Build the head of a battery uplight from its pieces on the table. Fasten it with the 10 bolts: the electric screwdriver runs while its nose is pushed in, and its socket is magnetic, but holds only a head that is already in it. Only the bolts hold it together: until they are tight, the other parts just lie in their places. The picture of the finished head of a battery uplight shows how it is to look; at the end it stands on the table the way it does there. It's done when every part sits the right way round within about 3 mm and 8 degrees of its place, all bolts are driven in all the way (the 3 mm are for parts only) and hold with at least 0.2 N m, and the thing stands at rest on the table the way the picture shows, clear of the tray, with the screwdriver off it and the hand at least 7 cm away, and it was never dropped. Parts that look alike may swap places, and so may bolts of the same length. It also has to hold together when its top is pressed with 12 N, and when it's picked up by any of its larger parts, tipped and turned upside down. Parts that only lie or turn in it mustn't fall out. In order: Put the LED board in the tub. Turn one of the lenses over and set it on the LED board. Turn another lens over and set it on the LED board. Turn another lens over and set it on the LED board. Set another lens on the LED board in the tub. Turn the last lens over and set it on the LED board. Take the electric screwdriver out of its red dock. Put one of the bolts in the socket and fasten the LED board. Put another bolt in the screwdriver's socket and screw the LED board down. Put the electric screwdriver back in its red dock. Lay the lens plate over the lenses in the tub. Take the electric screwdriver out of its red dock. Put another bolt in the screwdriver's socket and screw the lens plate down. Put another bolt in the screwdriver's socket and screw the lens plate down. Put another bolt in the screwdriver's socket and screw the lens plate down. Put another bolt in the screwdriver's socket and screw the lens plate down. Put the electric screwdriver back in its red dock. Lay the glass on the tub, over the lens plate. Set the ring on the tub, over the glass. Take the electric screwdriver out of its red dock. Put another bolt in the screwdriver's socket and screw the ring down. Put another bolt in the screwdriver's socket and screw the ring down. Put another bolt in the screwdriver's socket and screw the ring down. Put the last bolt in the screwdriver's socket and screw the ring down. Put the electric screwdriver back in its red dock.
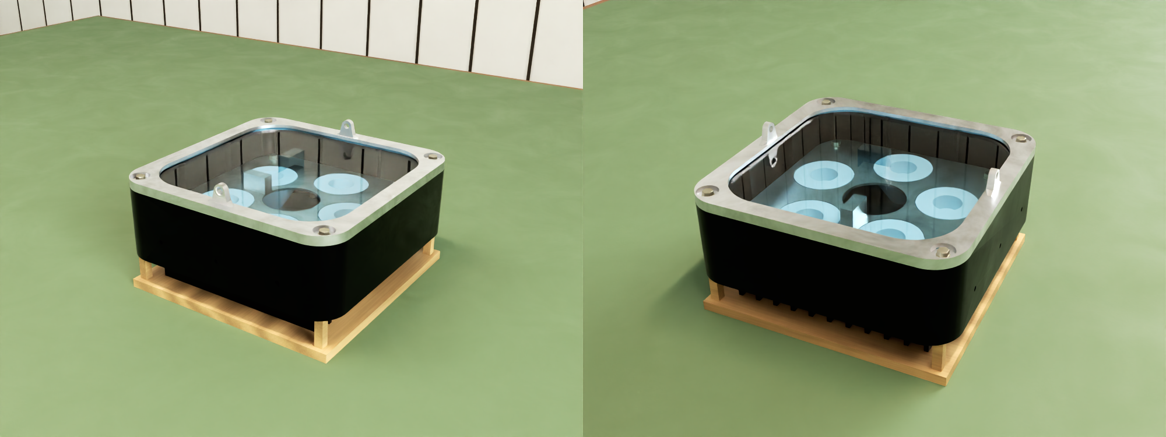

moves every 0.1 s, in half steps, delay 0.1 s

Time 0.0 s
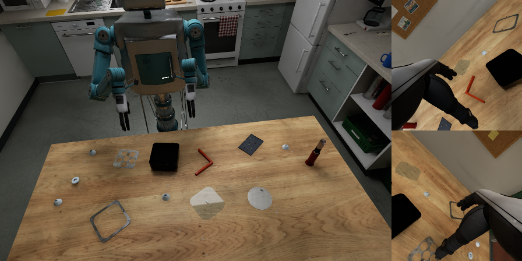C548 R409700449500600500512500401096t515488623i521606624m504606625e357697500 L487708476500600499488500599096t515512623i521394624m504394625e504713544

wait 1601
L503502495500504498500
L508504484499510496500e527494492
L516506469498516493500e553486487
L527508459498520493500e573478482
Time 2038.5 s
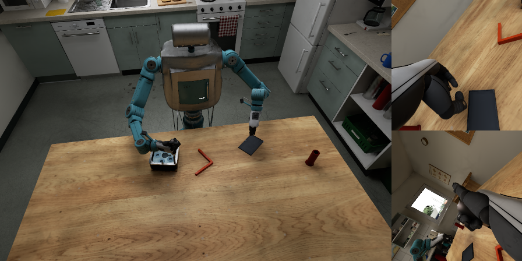C548 R476720435582473550553507416000t566595579i521531568m505531558e401736499 L573751468500600499513501599005t518468607i518439608m506457574e602739549

R500510498
hold
hold
hold
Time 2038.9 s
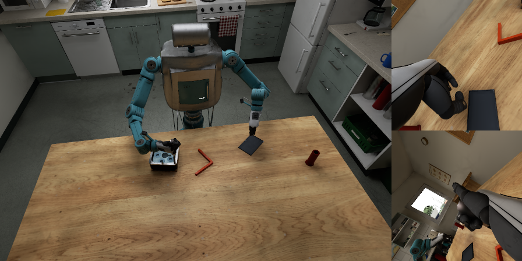C548 R477720435583474550553506416000t566595579i521531568m505531559e401736499 L573751468500600499513501599005t518468607i518439608m506457574e602739549

hold
R500510502
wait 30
R499506498
R497504495
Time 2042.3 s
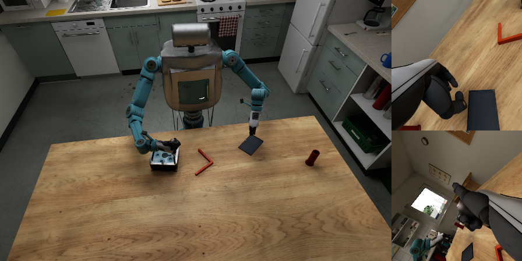C548 R477720435583474550553506415000t566595579i521531568m505531559e401737499 L573751468500600499513501599005t518468607i518439608m506457574e602739549

R497500497
R497494497
R497486497
R496474499
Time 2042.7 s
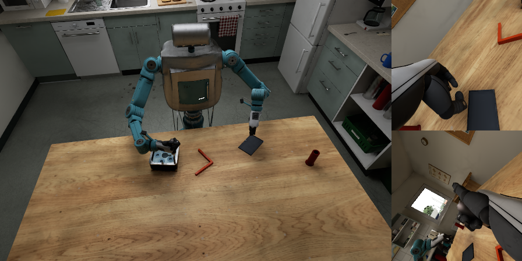C548 R476719435583473550553507416000t566595579i521531568m505532559e400736499 L573751468500600500513500599005t518468607i518439608m506457574e602739549

R498464501
R500470500
R500484500 L500500500
R500494500
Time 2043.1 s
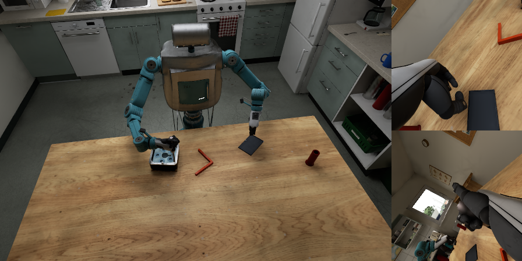C548 R476713434582472549553507416000t566596579i521531568m505532559e399735498 L573751468500600499513501599005t518468607i518439608m506457574e602739549

hold
hold
hold
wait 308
B502504503
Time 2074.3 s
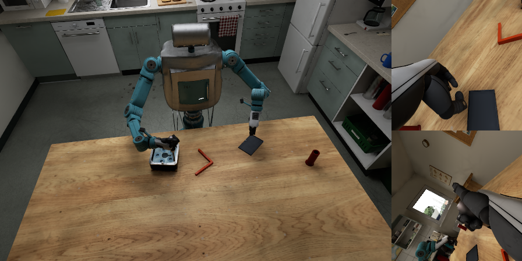C548 R476712434582472549553507416000t566596579i521531568m505532559e399735498 L573751468500600500513500599005t518468607i518439608m506457574e602739549

B505511507
B510519513
B514528518
B517536523
